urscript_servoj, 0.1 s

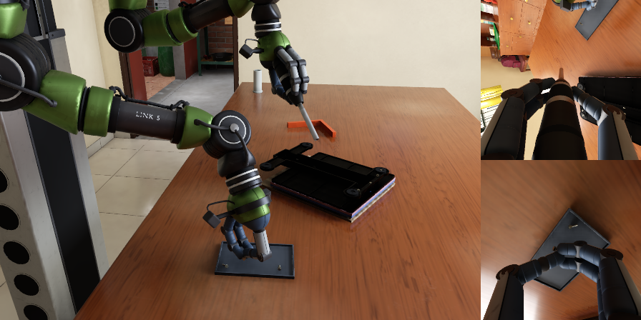R joints -24 -8 81 -37 -62 -100, 400 -135 26, -5 5 -100, -74 67 7, 0, tips 0 -4 128, 12 4 130, -12 4 130. L joints -4 -10 122 5 -106 -44, 463 110 278, 48 -56 -68, -44 52 -73, 19, tips 0 21 145, 12 -16 146, -12 -15 145. Torso joints 783. Base. Camera 512 -728 511, -18 89 -42, 98 19 -2
servoj([-0.4115, -0.1353, 1.4165, -0.6426, -1.0888, -1.7444]) # right
rq_move(255) # right
set_thumb([0.000, -0.004, 0.128]) # right
set_index([0.012, 0.004, 0.130]) # right
set_middle([-0.012, 0.004, 0.130]) # right
servoj([-0.0752, -0.1686, 2.1217, 0.0909, -1.8526, -0.7606]) # left
rq_move(216) # left
set_thumb([0.000, 0.021, 0.145]) # left
set_index([0.012, -0.016, 0.146]) # left
set_middle([-0.012, -0.015, 0.145]) # left
set_torso([0.783])
set_base([0.000, 0.000, 0.0000])

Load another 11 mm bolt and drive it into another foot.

servoj([-0.4117, -0.1364, 1.4194, -0.6421, -1.0906, -1.7456]) # right
set_thumb([0.000, -0.003, 0.127]) # right
set_index([0.012, 0.002, 0.129]) # right
set_middle([-0.012, 0.001, 0.129]) # right
servoj([-0.0755, -0.1686, 2.1238, 0.0898, -1.8548, -0.7605]) # left
rq_move(246) # left
set_thumb([0.000, -0.011, 0.129]) # left
set_index([0.012, 0.009, 0.134]) # left
set_middle([-0.012, 0.007, 0.135]) # left
